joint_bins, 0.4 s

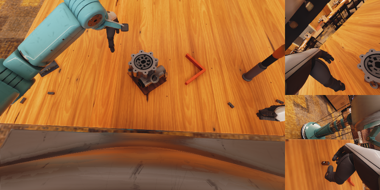R joints 30 82 -65 71 142 -67 -166, 315 -501 33, 39 16 -91, -44 90 -3, 10, tips 18 29 106, 18 65 108, 6 44 74. L joints 54 28 -50 109 26 -94 52, 529 132 195, 0 1 -100, -100 0 0, 80, tips 15 1 125, 24 -94 126, 6 -94 125. Torso joints 321. Base. Head 3 66. Camera 122 3 593, 40 2 -92, 4 -100 0

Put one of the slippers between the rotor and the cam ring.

128 119 128 116 127 121 122 28 128 128 128 128 128 128 128 128 128 128 128 128 128 128 128 128 213 128 128 128 128 128 128 128 128 128 128 128 128 128 128 128
